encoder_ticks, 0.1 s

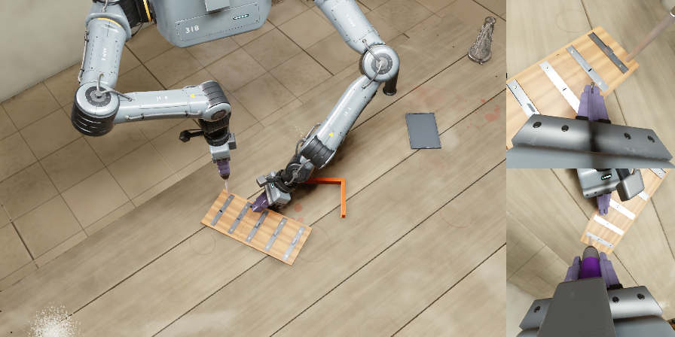R joints 91 22 -115 123 -68 -12 107, 317 -82 196, 0 1 -100, 99 -13 0, 34. L joints 54 29 -103 85 -28 2 -141, 382 -12 26, -5 -64 -76, -100 8 0, 2. Torso joints 672. Base. Camera 1318 -188 1563, -57 11 -81, 28 96 -7
3087,2296,741,3453,1276,1906,3261,34,2658,2374,878,3010,1734,2071,446,2,672,0,0,2048

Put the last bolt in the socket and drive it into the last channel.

3131,2307,774,3489,1249,1954,3304,0,2662,2381,881,3028,1730,2064,452,0,670,0,0,2048
